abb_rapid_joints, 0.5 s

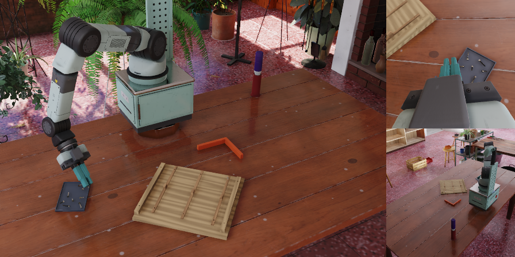R joints 59 63 -15 109 -86 -59 13, 297 -395 56, 70 18 -69, 25 -97 0, 6. Camera 1553 -698 1068, -73 42 -54, 48 88 2
MoveAbsJ [58.6,62.5,-14.8,109.4,-86.3,-58.5,12.9], vmax, fine, tool0;
g_MoveTo 5.9;

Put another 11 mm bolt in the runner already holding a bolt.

MoveAbsJ [46.9,54.6,-11.5,123.2,-56.8,-43.1,12.1], vmax, fine, tool0;
g_MoveTo 0.0;
